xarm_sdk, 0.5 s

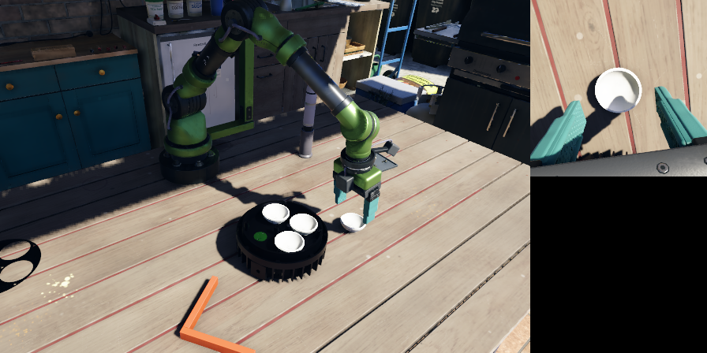R 451 190 68, 0 17 -98, 100 -1 0, 76. Camera 861 -393 590, -66 51 -55, 59 80 4
arm.set_servo_cartesian([451.0, 190.2, 68.1, -179.8, -10.1, 89.5])
arm.set_gripper_position(689)

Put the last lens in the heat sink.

arm.set_servo_cartesian([451.3, 197.3, 40.8, -179.8, -0.4, 90.3])
